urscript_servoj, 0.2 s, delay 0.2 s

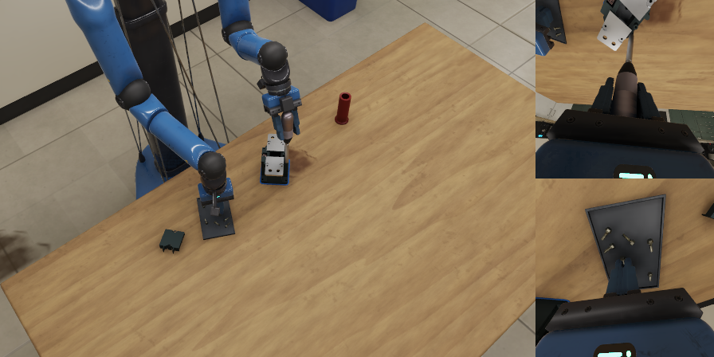R joints -8 10 76 1 -88 -147, 486 -158 17, -2 1 -100, -43 -90 0, 3. L joints -18 5 117 -1 -93 2, 525 80 229, 46 -13 -88, 26 97 0, 39. Torso joints 742. Base. Camera 1242 -577 1359, -45 37 -81, 64 77 -1
servoj([-0.1358, 0.1768, 1.3336, 0.0097, -1.5312, -2.5621]) # right
rq_move(247) # right
servoj([-0.3067, 0.0926, 2.0338, -0.0228, -1.6294, 0.0387]) # left
rq_move(150) # left
set_torso([0.742])
set_base([0.000, 0.000, 0.0000])

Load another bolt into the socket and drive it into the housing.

servoj([-0.1317, 0.1646, 1.4110, 0.0128, -1.5926, -2.5568]) # right
rq_move(255) # right
servoj([-0.3094, 0.1024, 2.0439, -0.0223, -1.6578, 0.0402]) # left
rq_move(252) # left
